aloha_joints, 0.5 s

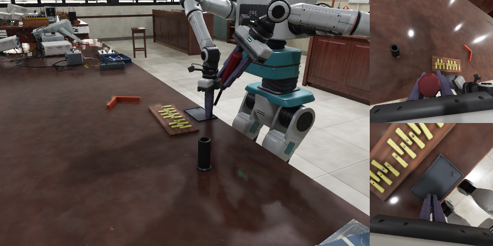R joints 106 -8 -133 95 -72 45 147, 370 35 15, 0 1 -100, -85 -53 0, 6. L joints 85 81 -75 121 -80 65 -131, 450 262 239, 36 -42 -83, 8 -88 48, 33. Torso joints 343. Base. Camera 973 1037 489, -40 -82 -40, -90 44 0
[1.477, 1.421, -1.309, 2.113, -1.395, 1.143, -2.288, 0.26, 1.851, -0.132, -2.315, 1.657, -1.262, 0.790, 2.563, 0.05, 0.343, 0.000, 0.000, 0.000]

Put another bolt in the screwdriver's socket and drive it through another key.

[1.479, 1.422, -1.308, 2.114, -1.393, 1.145, -2.288, 0.00, 1.853, -0.120, -2.320, 1.665, -1.265, 0.787, 2.557, 0.09, 0.344, 0.000, 0.000, 0.000]
